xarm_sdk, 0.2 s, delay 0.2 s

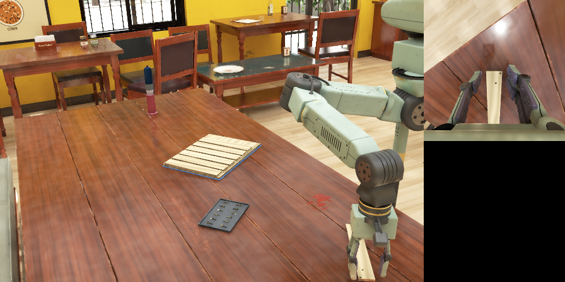R 623 294 35, 0 0 -100, 85 -52 0, 50. Base. Camera 1223 892 690, -35 -85 -39, -92 40 -5
arm.set_servo_cartesian([623.5, 293.6, 35.5, 179.9, 0.2, 58.7])
arm.set_gripper_position(356)
base.move(0.0, 0.0, 0.0)

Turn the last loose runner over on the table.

arm.set_servo_cartesian([624.4, 295.6, 21.6, 179.8, 0.0, 58.7])
base.move(0.0, -0.3, 0.0)
